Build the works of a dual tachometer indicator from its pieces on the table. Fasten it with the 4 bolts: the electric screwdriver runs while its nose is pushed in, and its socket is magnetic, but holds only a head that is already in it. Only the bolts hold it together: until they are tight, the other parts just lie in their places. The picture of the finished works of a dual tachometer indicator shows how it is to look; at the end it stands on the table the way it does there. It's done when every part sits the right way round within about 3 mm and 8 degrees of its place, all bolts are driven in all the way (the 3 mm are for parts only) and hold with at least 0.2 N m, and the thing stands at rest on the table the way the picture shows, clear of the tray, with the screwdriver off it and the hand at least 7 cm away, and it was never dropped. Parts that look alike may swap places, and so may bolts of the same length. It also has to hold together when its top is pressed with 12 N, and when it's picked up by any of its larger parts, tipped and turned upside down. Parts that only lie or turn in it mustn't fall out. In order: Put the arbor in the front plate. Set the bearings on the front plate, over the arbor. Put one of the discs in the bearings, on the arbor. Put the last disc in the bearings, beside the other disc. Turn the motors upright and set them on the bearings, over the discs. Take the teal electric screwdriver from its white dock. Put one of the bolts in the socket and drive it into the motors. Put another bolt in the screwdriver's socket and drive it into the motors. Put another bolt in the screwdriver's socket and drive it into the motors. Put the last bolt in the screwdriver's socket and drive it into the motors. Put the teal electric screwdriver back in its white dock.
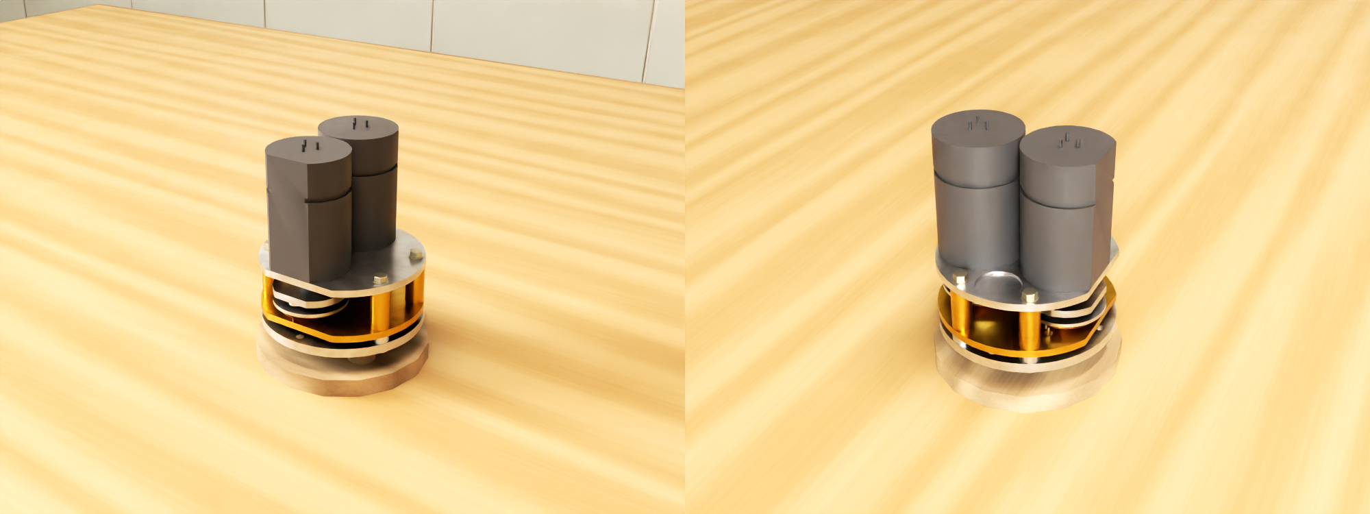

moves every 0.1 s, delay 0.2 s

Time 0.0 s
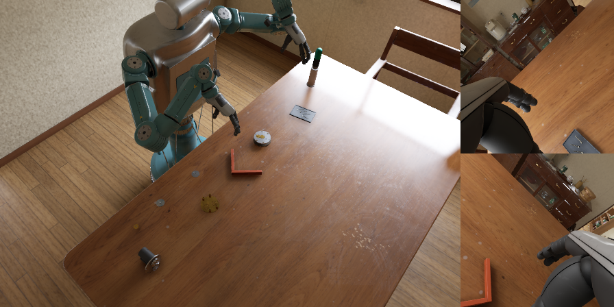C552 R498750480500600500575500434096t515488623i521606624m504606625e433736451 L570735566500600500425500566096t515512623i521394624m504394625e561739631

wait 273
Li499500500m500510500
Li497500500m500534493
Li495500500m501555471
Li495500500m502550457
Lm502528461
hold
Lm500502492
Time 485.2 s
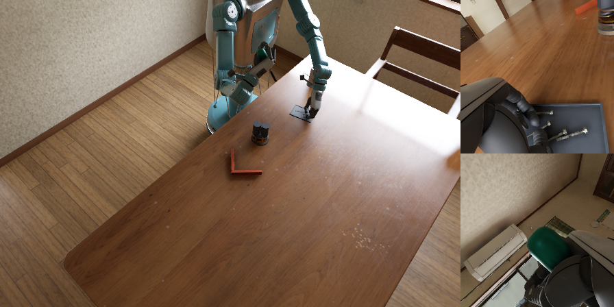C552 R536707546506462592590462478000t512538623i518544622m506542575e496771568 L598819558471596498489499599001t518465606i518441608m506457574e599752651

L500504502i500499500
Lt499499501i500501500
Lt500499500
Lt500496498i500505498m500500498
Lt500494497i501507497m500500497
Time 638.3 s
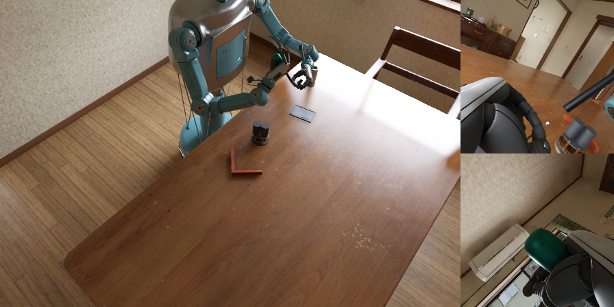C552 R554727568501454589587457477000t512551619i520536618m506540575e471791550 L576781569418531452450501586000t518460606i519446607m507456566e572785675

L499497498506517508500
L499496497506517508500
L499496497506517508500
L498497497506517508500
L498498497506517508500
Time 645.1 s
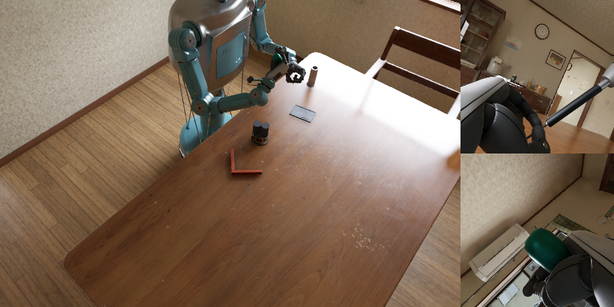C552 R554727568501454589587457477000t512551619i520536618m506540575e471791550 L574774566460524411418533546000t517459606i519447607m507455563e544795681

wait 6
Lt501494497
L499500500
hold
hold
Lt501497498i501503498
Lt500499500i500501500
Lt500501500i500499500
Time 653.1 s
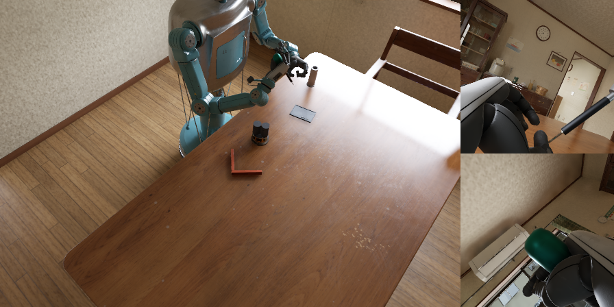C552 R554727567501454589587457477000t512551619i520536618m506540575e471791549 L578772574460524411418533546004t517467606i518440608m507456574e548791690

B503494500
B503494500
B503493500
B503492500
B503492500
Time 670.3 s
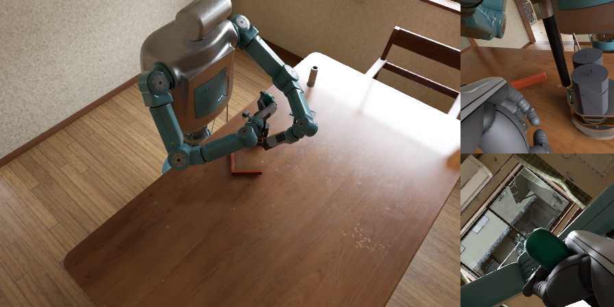C552 R537752526485487598599496514000t512551619i520536618m506540575e452782465 L547807498489594533595500532001t518465606i518441608m506456574e563758556

hold
R500501500
R499501500
R499501500
R499501500
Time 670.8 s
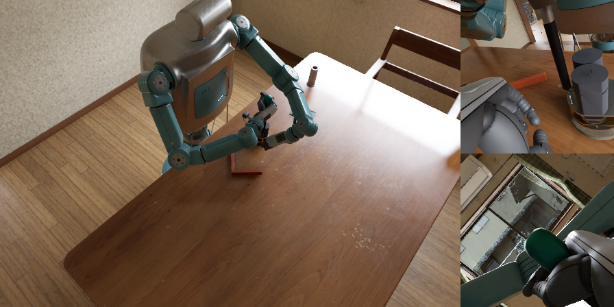C552 R537753526485487598599496514000t512551619i520536618m506540575e452783465 L548807498489594533595500532001t518465606i518441608m506456574e563758556

R499501500
R498502500
hold
R500501500
R500500500
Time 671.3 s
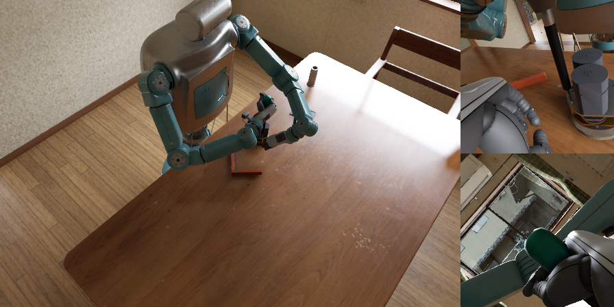C552 R537754526485487598599496515000t512551619i520536618m506540575e451783465 L548807498489594533595500532001t518465606i518441608m506456574e563758556

R500501501
R500501500
R501501500
R501502500
R501503500
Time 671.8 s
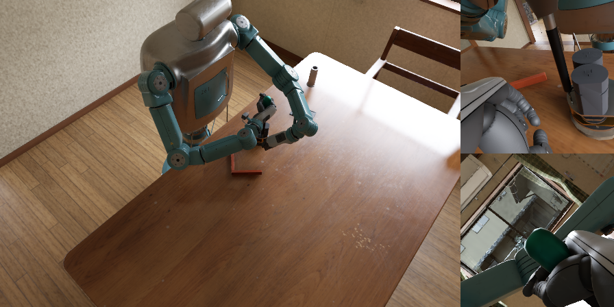C552 R537755526485487598599496515000t512551619i520536618m506540575e451783466 L547807498489594533595500532001t518465606i518441608m506456574e563758556

R501504500
R500504500
R500504500
R500504500
R500504500
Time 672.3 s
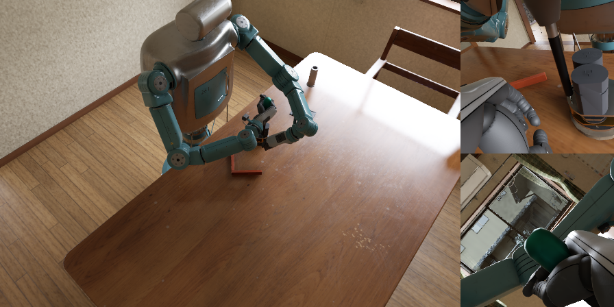C552 R537757526485487598599496514000t512551619i520536618m506540575e451784467 L547807498489594533595500532001t518465606i518441608m506456574e563758556

R500504500
R500504500
R499504500
hold
hold
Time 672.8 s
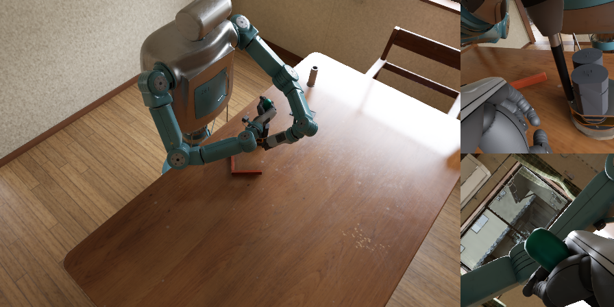C552 R537759526485487598599496514000t512551619i520536618m506540575e451784468 L548807498489594533595500532001t518465606i518441608m506456574e563758556

hold
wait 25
R500502500
R500504500
R500504500
R500505500
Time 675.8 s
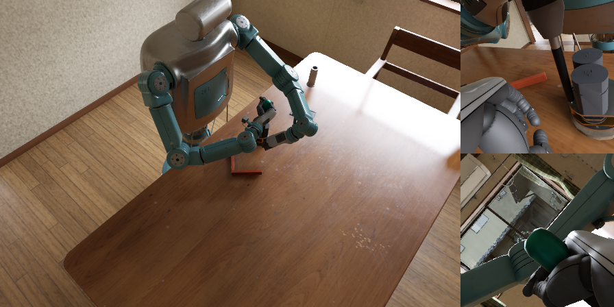C552 R537760526485487598599496515000t512551619i520536618m506540575e450785468 L547807498489594533595500532001t518465606i518441608m506456574e563758556

hold
hold
hold
R500503500500500500500
hold
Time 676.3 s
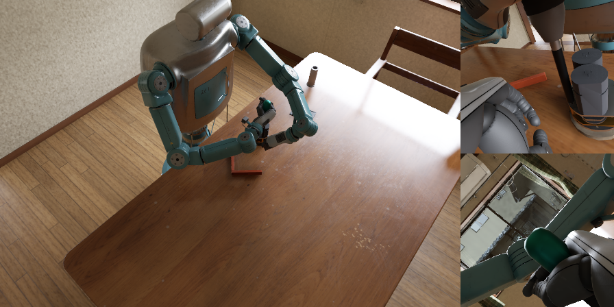C552 R537760526485488598599496515000t512551619i520536618m506540575e450785468 L547807498489594533595500532001t518465606i518441608m506456574e563758556

hold
R500503499
hold
R501504499
hold
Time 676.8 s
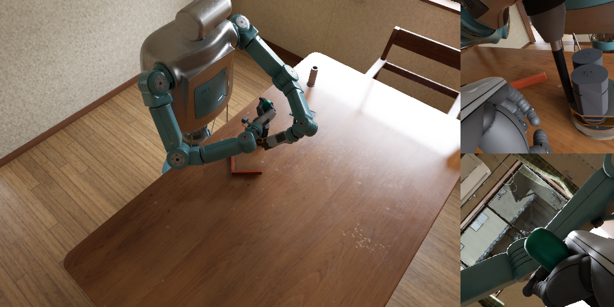C552 R537761526485488598599496515000t512551619i520536618m507540575e450785468 L547807498489594532595500532001t518465606i518441608m506456574e563758556

hold
hold
hold
hold
hold
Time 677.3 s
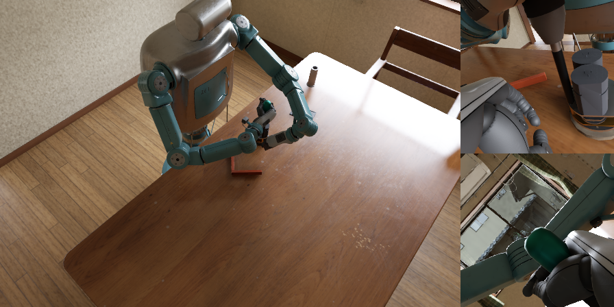C552 R537761526485488598599496515000t512551619i520536618m507540575e451785468 L547807498489594532595500532001t518465606i518441608m506456574e563758556

hold
hold
R499503500
hold
hold
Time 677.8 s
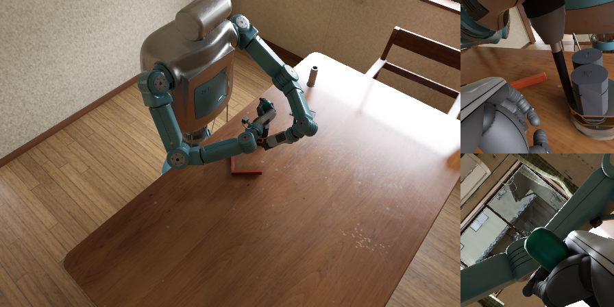C552 R537761526485488598599496515000t512551619i520536618m507540575e450785468 L547807498489594532595500532001t518465606i518441608m506456574e563758556

R500503499
hold
R501503499
R501503500
hold
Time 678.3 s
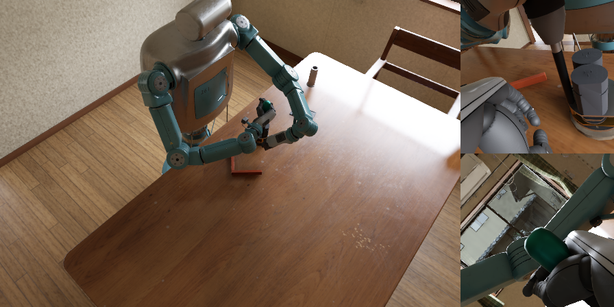C552 R537761526485488598599496515000t512551619i520536618m507540575e450785468 L547807498489594532595500532001t518465606i518441608m506456574e563758556

R500503500
hold
hold
hold
hold
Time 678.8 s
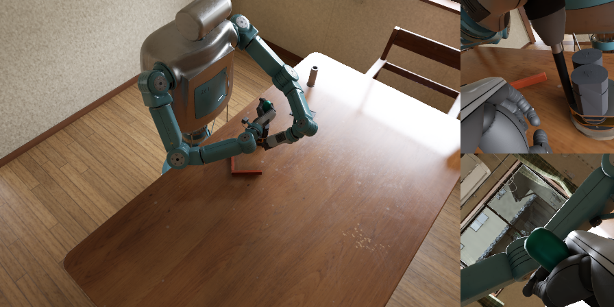C552 R537761526485488598599496515000t512551619i520536618m507540575e450785468 L547807498489594532595500532001t518465606i518441608m506456574e563758556

R500503499
hold
R500503500
hold
hold
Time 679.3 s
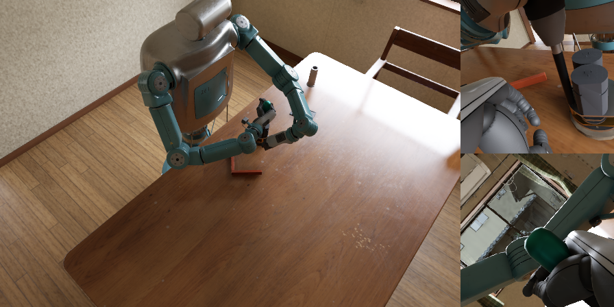C552 R537761526485488598599496515000t512551619i520536618m507540575e450785468 L547807498489594532595500532001t518465606i518441608m506456574e563758556

R500504500
hold
R501503500
hold
hold
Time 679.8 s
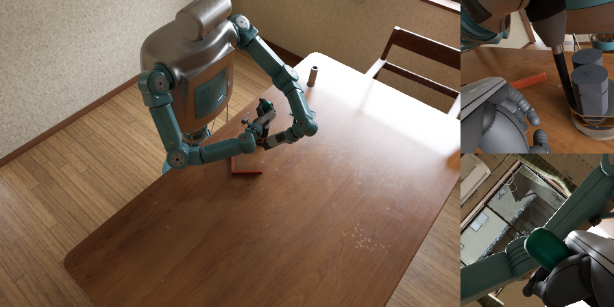C552 R537762526485488598599496515000t512551619i520536618m507540575e450785468 L547807498489594532595500532001t518465606i518441608m506456574e563758556

R500503499
hold
hold
hold
hold
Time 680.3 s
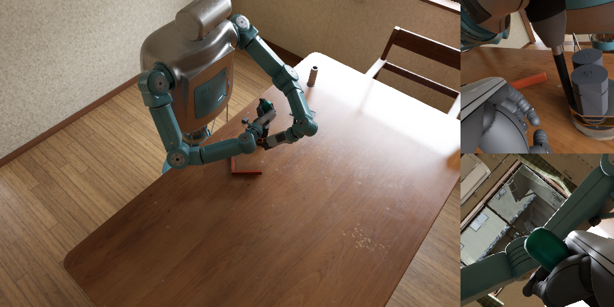C552 R537762526485488598599496515000t512551619i520536618m507540575e450785468 L547807498489594532595500532001t518465606i518441608m506456574e563758556

R500504500
hold
hold
hold
hold
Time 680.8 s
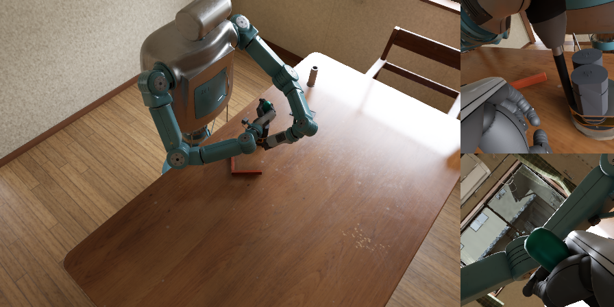C552 R537762526485488598599496515000t512551619i520536618m507540575e450785468 L547807498489594532595500532001t518465606i518441608m506456574e563758556

hold
hold
R500504499
hold
hold
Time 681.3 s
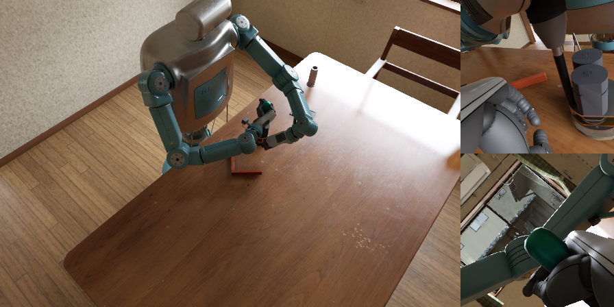C552 R537762526485488598599496515000t512551619i520536618m507540575e450785468 L547807498489594532595500532001t518465606i518441608m506456574e563758556

hold
hold
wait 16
R500502500
R501501500
hold
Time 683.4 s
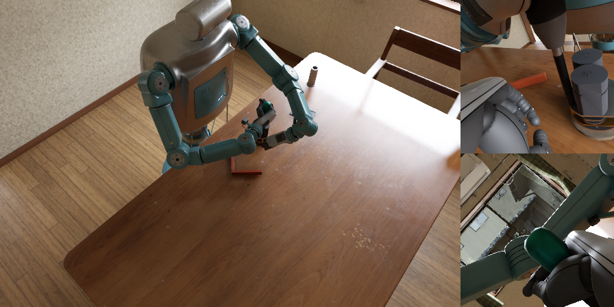C552 R537762526485488598599496515000t512551619i520536618m507540576e450785468 L547807498489594532595500532001t518465606i518441608m506456574e563758556

hold
R500502499
R500503499
R499504500
R500505500
R500506500
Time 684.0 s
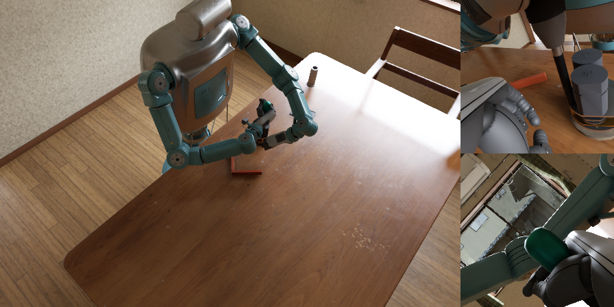C552 R537762526485488598599496515000t512551619i520536618m507540576e450785469 L547807498489594532595500532001t518465606i518441608m506456574e563758556

hold
hold
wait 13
R500503499
R500502499
R501500499
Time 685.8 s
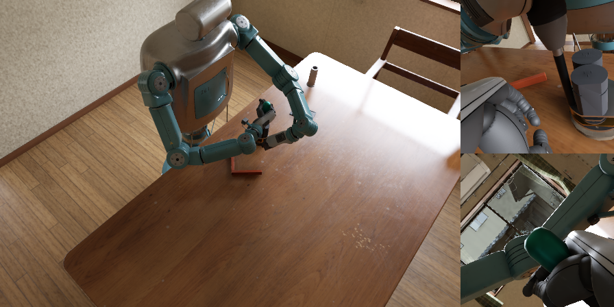C552 R537763526485489598599495515000t512551619i520536618m507540576e450785469 L547807498489594532595500532001t518465606i518441608m506456574e563758556

R501497499
R500492500
R500488500
R500479500
R500474500e505490489 L500500500
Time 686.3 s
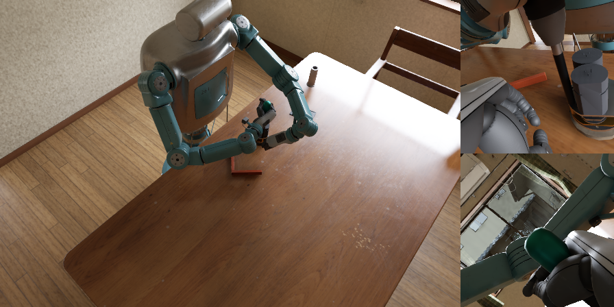C552 R537760526485488598599496515000t512551619i520536618m506540576e450785468 L548807498489594533595500532001t518465606i518441608m506456574e563758556

R500473499
R500475499
R500480499
R500486500500500500500
R500492500
